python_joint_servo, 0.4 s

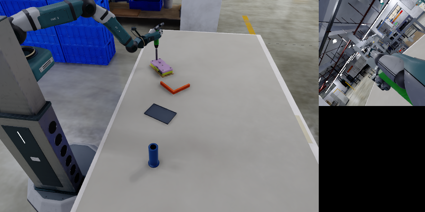R joints 45 77 68 -63 90, 652 -537 1002, 99 -13 10, -14 -99 8, 0, tips 67 94 79, 22 41 76, 5 41 75. Torso joints 710. Base. Camera -728 -731 1551, 74 10 -66, 13 -99 0
arm.servo_j([0.780, 1.352, 1.193, -1.099, 1.571])
arm.gripper.move(0.000)
arm.move_thumb(0.067, 0.094, 0.079)
arm.move_index(0.022, 0.041, 0.076)
arm.move_middle(0.005, 0.041, 0.075)
torso.move(0.710)
base.move(0.000, 0.000, 0.000)

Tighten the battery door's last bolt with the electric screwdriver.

arm.servo_j([0.781, 1.369, 1.177, -1.104, 1.582])
arm.move_thumb(0.064, 0.096, 0.079)
arm.move_index(0.022, 0.041, 0.069)
arm.move_middle(0.006, 0.042, 0.067)
